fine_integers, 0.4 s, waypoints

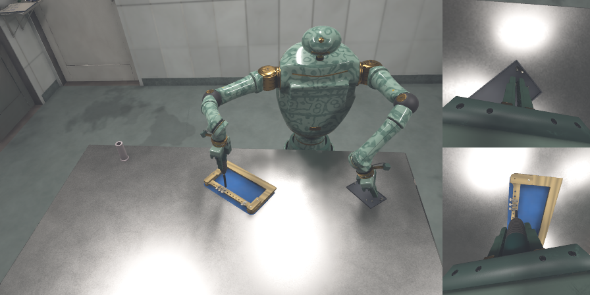R 546 -452 197, 0 -1 -100, -94 33 0, 35. L 586 210 30, 13 41 -90, 95 -30 0, 6. Base. Camera 1647 -252 1282, -74 -13 -66, -8 99 -11
54603,-45221,19689,18123,-25551,128,3540,58585,20990,3034,-22852,-16760,-5142,610,0,0,0

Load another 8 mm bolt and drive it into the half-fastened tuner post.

54581,-45193,19820,18116,-25562,133,2547,57934,20938,2179,-22840,-16761,-5127,498,1,13,0
